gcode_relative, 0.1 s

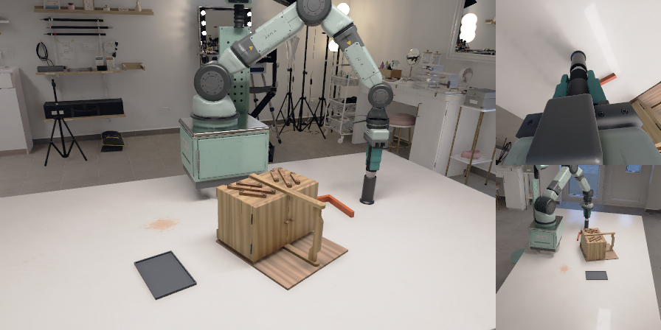R 262 417 134, 1 2 -100, 93 -37 0, 35. Camera 1160 -374 549, -87 35 -35, 37 93 2

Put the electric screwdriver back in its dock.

G91 G1 X0.0 Y0.0 Z0.0 A0.0 B0.0 C0.0 S60.0
